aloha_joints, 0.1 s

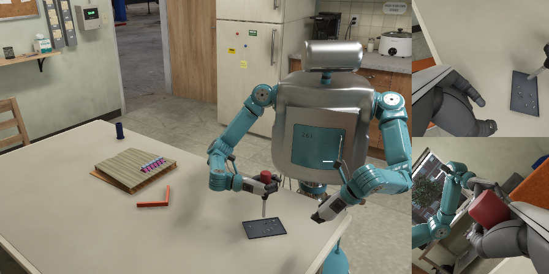R joints 33 34 -24 91 124 -76 13, 417 -106 210, -67 74 -2, 74 67 -7, 0, tips 35 66 102, 20 39 66, 6 39 66. L joints 65 13 -37 75 70 -99 34, 510 35 178, -66 -34 -68, -74 44 50, 14, tips 15 -26 124, 15 -68 125, 7 -44 74. Torso joints 268. Base. Camera 1507 30 899, -84 -32 -43, -34 94 -3
[1.128, 0.218, -0.639, 1.311, 1.219, -1.721, 0.599, 0.15, 0.015, -0.026, 0.124, 0.015, -0.068, 0.125, 0.007, -0.044, 0.074, 0.570, 0.598, -0.418, 1.586, 2.164, -1.322, 0.231, 0.00, 0.035, 0.066, 0.102, 0.020, 0.039, 0.066, 0.006, 0.039, 0.066, 0.268, 0.000, 0.000, 0.000]

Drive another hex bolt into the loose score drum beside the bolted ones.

[1.128, 0.219, -0.638, 1.312, 1.220, -1.722, 0.599, 0.15, 0.015, -0.027, 0.124, 0.015, -0.068, 0.125, 0.006, -0.044, 0.074, 0.578, 0.550, -0.455, 1.454, 2.146, -1.404, 0.118, 0.00, 0.034, 0.068, 0.100, 0.021, 0.048, 0.057, 0.006, 0.047, 0.058, 0.268, 0.000, 0.000, 0.000]
